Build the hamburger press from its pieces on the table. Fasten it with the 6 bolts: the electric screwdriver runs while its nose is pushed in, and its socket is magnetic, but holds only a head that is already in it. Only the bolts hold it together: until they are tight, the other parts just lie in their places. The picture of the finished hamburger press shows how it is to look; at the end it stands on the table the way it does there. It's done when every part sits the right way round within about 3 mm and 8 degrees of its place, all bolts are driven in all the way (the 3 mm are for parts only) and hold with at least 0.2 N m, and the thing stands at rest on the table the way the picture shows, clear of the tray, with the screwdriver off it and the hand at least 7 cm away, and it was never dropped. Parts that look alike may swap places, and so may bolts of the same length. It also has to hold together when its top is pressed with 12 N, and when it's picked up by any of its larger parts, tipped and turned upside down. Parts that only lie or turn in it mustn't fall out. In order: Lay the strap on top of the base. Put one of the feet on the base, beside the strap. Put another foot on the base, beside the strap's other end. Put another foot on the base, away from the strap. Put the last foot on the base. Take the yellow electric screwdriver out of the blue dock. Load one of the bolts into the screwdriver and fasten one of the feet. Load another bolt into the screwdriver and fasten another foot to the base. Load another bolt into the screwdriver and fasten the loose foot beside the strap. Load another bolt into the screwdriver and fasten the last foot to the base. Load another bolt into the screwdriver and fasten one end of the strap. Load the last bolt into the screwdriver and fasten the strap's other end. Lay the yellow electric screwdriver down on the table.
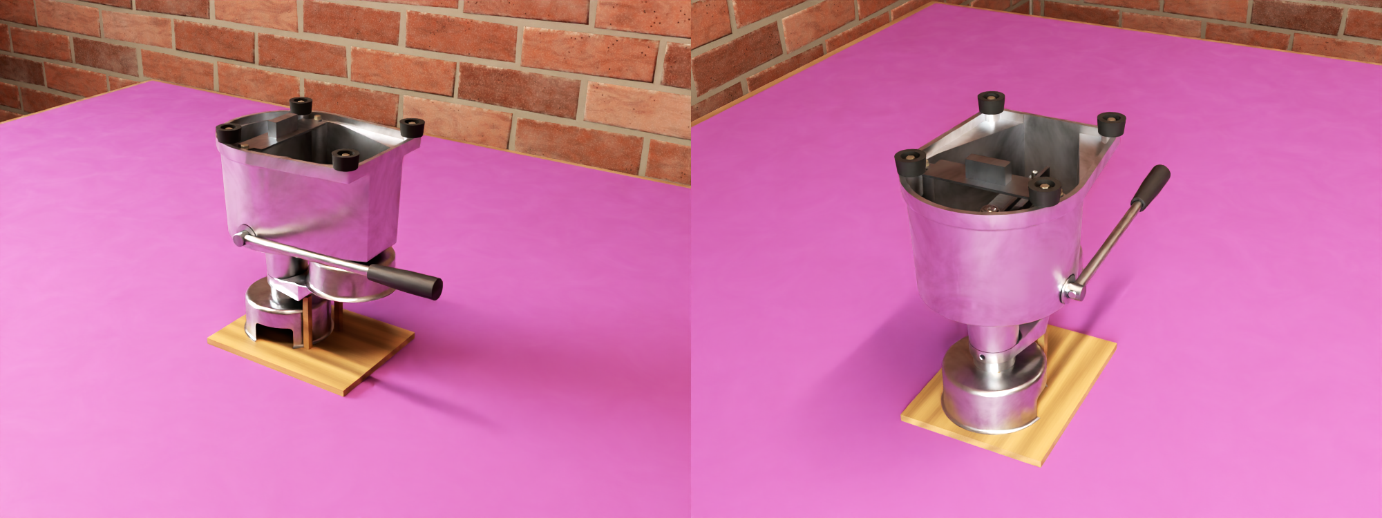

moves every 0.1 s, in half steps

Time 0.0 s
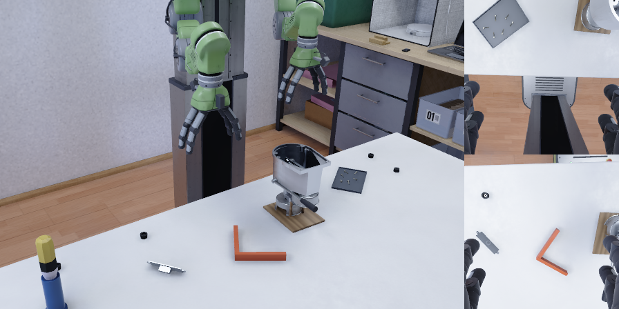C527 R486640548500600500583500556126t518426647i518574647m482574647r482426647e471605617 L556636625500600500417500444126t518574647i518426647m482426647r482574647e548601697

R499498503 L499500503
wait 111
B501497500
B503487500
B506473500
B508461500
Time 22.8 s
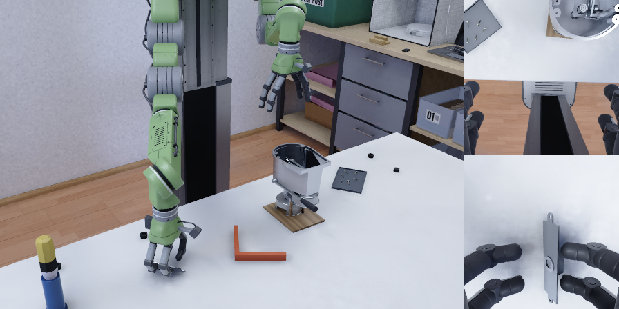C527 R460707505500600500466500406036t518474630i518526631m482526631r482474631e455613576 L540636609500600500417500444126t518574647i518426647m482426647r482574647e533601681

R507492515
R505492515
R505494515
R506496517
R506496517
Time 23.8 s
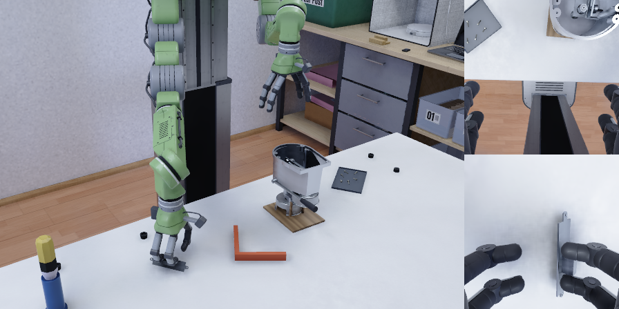C527 R463705512500600500466500406036t518474630i518526631m482526631r482474631e456615585 L540636609500600500417500444126t518574647i518426647m482426647r482574647e533601681

R507498519
R505498515
R504498514
R503494512
R503488505499500498500
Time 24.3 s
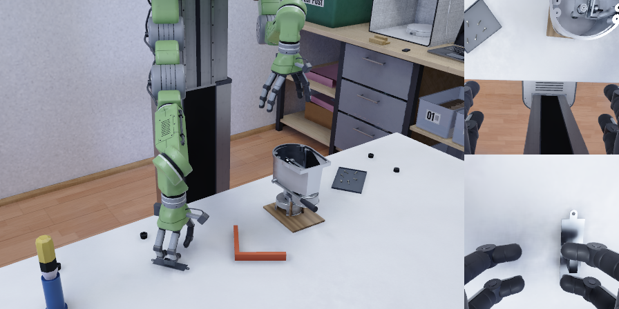C527 R464705516500600500466500406036t518474630i518526631m482526631r482474631e456616589 L540636609500600500417500444126t518574647i518426647m482426647r482574647e533601681

R503482492497500495500
R503482479497500488500
R504482465495500485500
R504484465495500485500
R503488472495500489500
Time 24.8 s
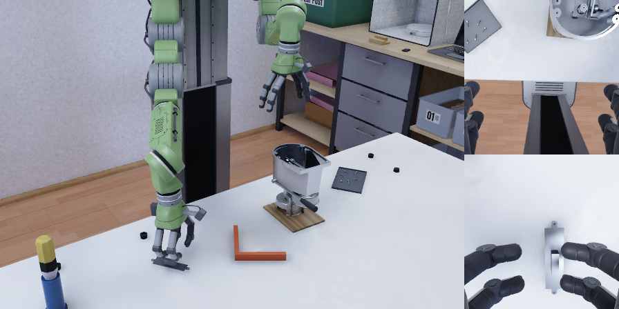C527 R466701510509600497466500406036t518474630i518526631m482526631r482474631e454614585 L540636609500600500417500444126t518574647i518426647m482426647r482574647e533601681

R502490481497500493500
hold
hold
hold
hold
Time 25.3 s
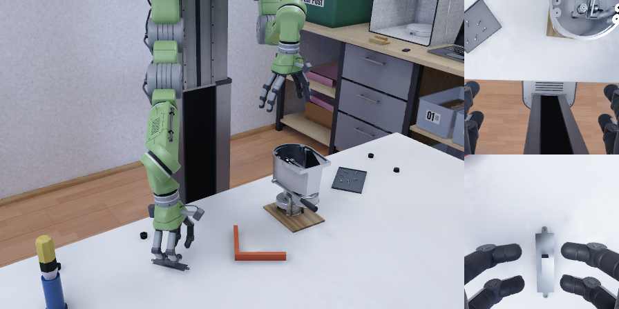C527 R466700507513599496466500406036t518474630i518526631m482526631r482474631e454614584 L540636609500600500417500444126t518574647i518426647m482426647r482574647e533601681

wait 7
R501500502499500498500t500504500i500497500m500497500r500503500
R500510500t500506500i500495500m500495500r500505500
R499520498i500495500m500495500r500505500
R499528498i500495500m500495500r500505500
R498528496r500503500
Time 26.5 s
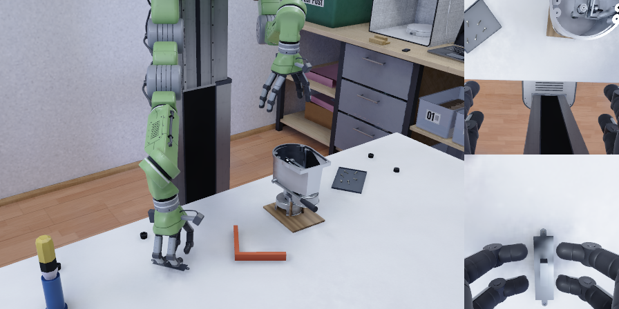C527 R466704507513599496466501406025t518480630i518521631m482521631r482479631e454614582 L540636609500600500417500444126t518574647i518426647m482426647r482574647e533601681

R498522501t500498500i500498499m500498499r500502499
R499512503t500501499i500495498m500495498r500506498
R501504502t500504498i500491496m500491496r500509496
R501500502t500506497i500490495m500489495r500510495
R501500502t500500501i500503502m500503502r500496502
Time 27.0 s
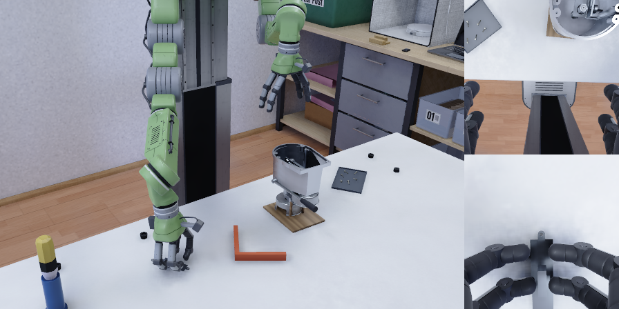C527 R466707506513599496466500406013t518483629i518513627m482512627r482488627e454615580 L540636609500600500417500444126t518574647i518426647m482426647r482574647e533601681

Rt500500502i500502503m500502503r500499503
R501500502t500502503i500500504m500504504r500496504
R499502503t500505501m500501501r500499501
Rt500506500i500496500
Rt500506500i500495500
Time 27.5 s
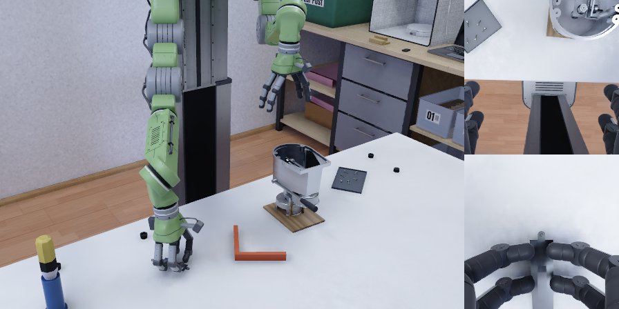C527 R466708506513599496466500406009t518487631i518512631m482516630r482485630e454615580 L540636609500600500417500444126t518574647i518426647m482426647r482574647e533601681

Ri500495500
R501498502t500503500i500495500
Rt500503500i500495500
Rt500503500i500496500
Rt500504500
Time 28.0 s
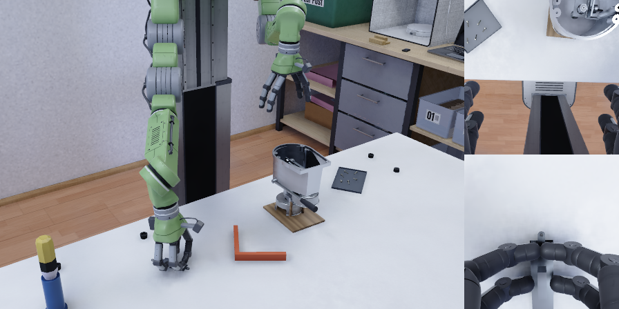C527 R466708506513599496466500406000t518493632i518506631m482516630r482484630e454615580 L540636609500600500417500444126t518574647i518426647m482426647r482574647e533601681

Rt500500499i500498499m500499500r500501500
Rt500502498i500494497m500495498r500505498
Rt500505496i500490494m500491496r500509496
Rt500507495i500489493m500489495r500511495
hold
Ri500490494
Ri500490494
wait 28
L501500502t500498500i500502500m500502500r500498500
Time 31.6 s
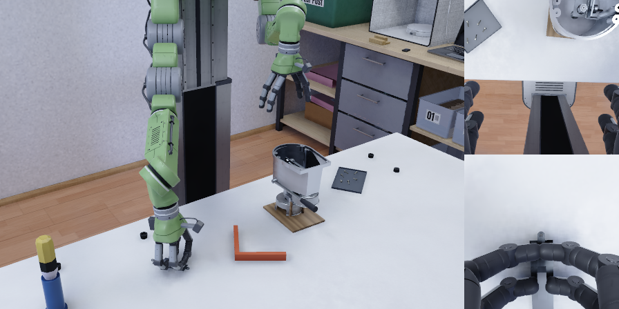C527 R466708506513599496466500406000t518493630i518504630m482510628r482490629e454615580 L540636609500600500417500444126t518574647i518426647m482426647r482574647e533601681

R501492502 L509504500500500496500t500492500i500508500m500508500r500492500
R501486502 L521510497500500491500t500488500i500512500m500512500r500488500
R504476505500498500500 L538518491501500484500t500489500i500511500m500511500r500489500
R511466510500496500500 L554526488501500478500t500491500i500511500m500511500r500489500
R525456521500494500500 L569536483502498471500t500494500i500511500m500511500r500489500
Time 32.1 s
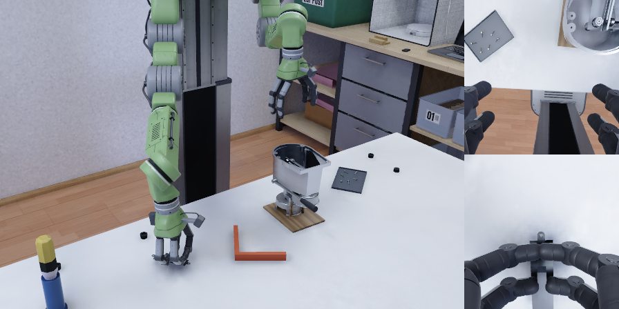C527 R467704507513599496467500405000t518493630i518504630m482510628r482490629e454615582 L548640607511599501418509444105t518560647i518440647m482440647r482560647e533603679

R537450532503488501500 L583542479504498465500t500496500i500511500m500511500r500489500e503540474
R553446544505484502500 L589544479502498462500t500495500i500511500m500511500r500489500
R564442552508480503500 L590544480501500460500t500493500i500511497m500511497r500489497
R571440558508478503500 L589542483502500457500t500492500i500511493m500511493r500489493
R572440559508478503500 L590542485502498457500t500492500i500512488m500512488r500488488
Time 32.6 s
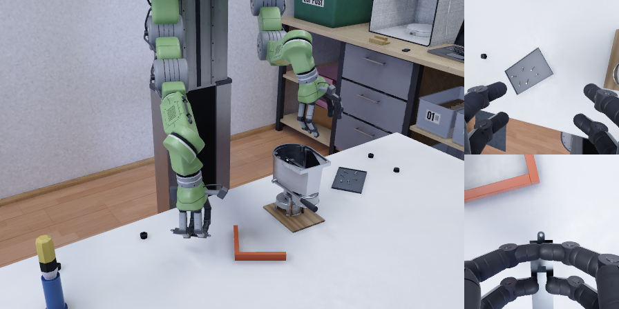C527 R481689518511599501481503402000t518493630i518504630m482510628r482490629e458612593 L572651601543590505427538443078t518551647i518457644m482457644r482543644e534613672

R570438560508478503500 L591542487500498456500t500491497i500512486m500512486r500488486
R569436558508478503500 L593540488500498456500t500491494i500511490m500511490r500489490
R568438561505478502500 L592540490499500454500t500491491i500510495m500510495r500490495
R567438564505478502500 L591538491499502454500t500491488i500503499m500503499r500497499
R564436567503478501500 L592538495498506457500t500489489i500504499m500504499r500496499
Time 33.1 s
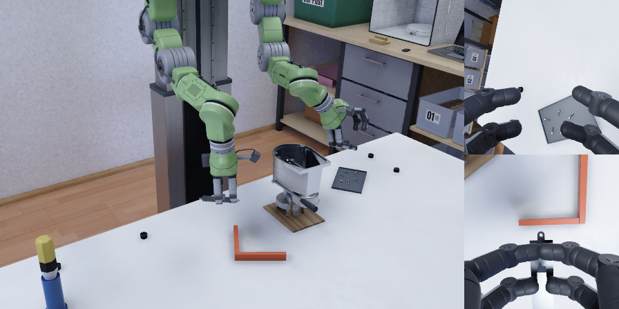C527 R499673534508599506501506400000t518493630i518504630m482510628r482490629e461607600 L597661598573568508448563443048t518536638i518473631m482473631r482527631e535621668

R561434569499478498500 L592538495494510459500t500491493i500502500m500502500r500498500
R559436574498478496500e498492534 L593538497491514462500t500492497
R557440575497478495500e495502531 L595536496491518467500t500500502i500508497m500508497r500492497e504518505
R554444579497478495500e494508529 L594536498492522473500t500497500i500501500m500501500r500499500
R553444581498478492500e492502526 L593538501490526478500i500499500m500499500r500501500e507506506
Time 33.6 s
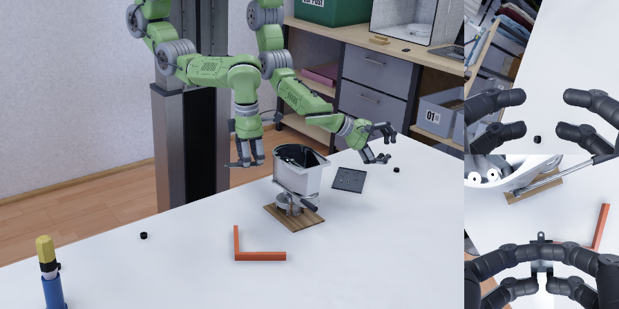C527 R514657553510599504520502402000t518493630i518504630m482510628r482490629e459604610 L622670596591542495462574445033t518528632i518479629m482479629r482521629e537627668

R549454587499478494500e491506524 L592550508487532486500
R549452587499478494500e495498518 L589546512484536494500t500499499e509504509
R547462593503478497500e497500512 L581552527482540504500
R545464592503476497500 L570548538481544511500
R533476575502480499500e503496505 L550540545484540514500
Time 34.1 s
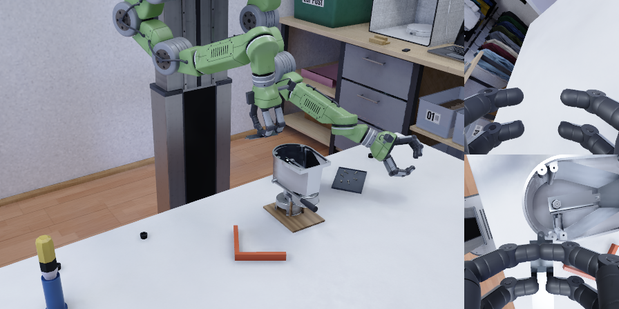C527 R527646575513599505539499408000t518493630i518504630m482510628r482490629e457605615 L644684599584538462447568449034t518525631i518475630m482475630r482525630e539629669

R523484553502488499500 L531518543485532511500
R516490539502490499500e506504499 L519510542488526512500
R512494536503490501500 L515514546491526513500
R511490533502492499500 L506506561493534519500e558446506
R507494530503494501500e501498502 L489514580497542528500e551464520
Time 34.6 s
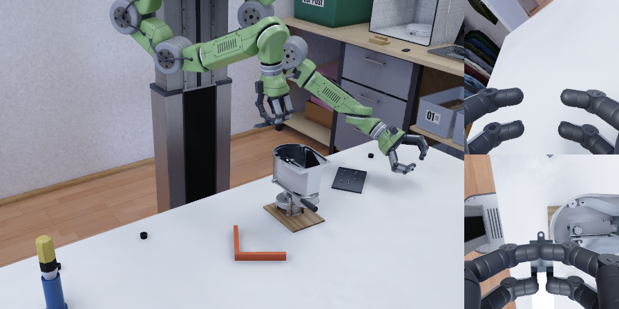C527 R532643587512599507548500412000t518493630i518504630m482510628r482490629e457604616 L650688611566542437427555460034t518525631i518475630m482475630r482525630e551615669

R504494518500496500500 L471512590504542533500e538478529
R499498507 L459518592513538534500e522492527
L450518587522532534500e515490522
L447520582529528535500e510490517
L448520577538522535500
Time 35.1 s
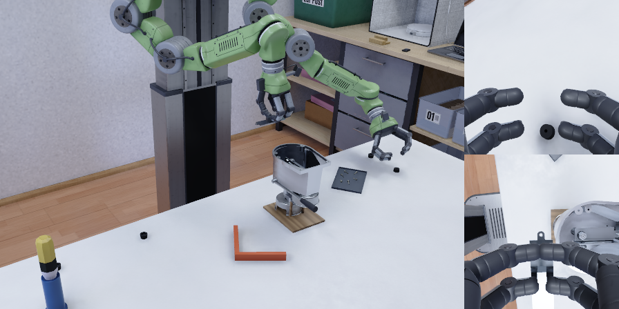C527 R532642589512599507550500413000t518493630i518504630m482510628r482490629e458605616 L638693633528564429406532492034t518525631i518475630m482475630r482525630e556611675

L453520570545518534500
R498498501 L460514565552512531500e507480497
L469508563555508528500
L479500554551504520500
L487496543546502514500
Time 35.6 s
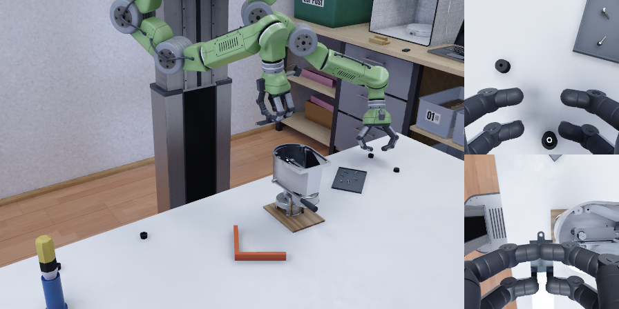C527 R532642589512599507550500413000t518493630i518504630m482510628r482490629e458605616 L628698651501592461401505509034t518525631i518475630m482475630r482525630e558606675

L490494531535500508500
L496494520524500504500
hold
L501496502
hold
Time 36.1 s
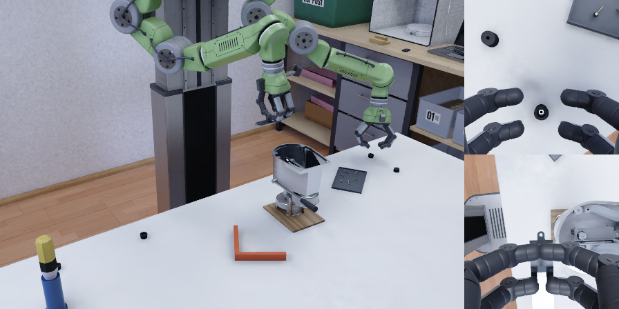C527 R532642589512599507550500413000t518493630i518504630m482510628r482490629e458605616 L627698656497598478400499510034t518525631i518475630m482475630r482525630e559605673

hold
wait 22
R504506494
R515516484
R531530472
R543544460500500500500
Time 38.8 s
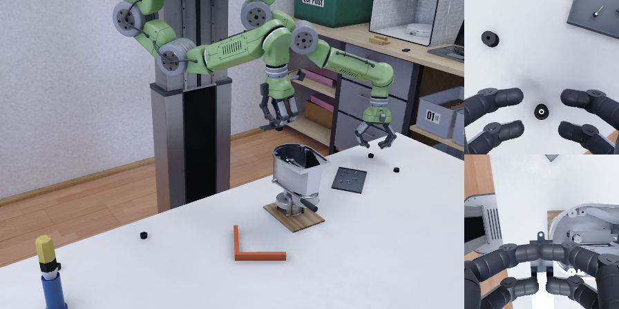C527 R536646586512599507550500413000t518493630i518504630m482510628r482490629e461606614 L627697656497598478400499510034t518525631i518475630m482475630r482525630e559605673

R551550454
R551550452
R540542464
R525534477
R508524490
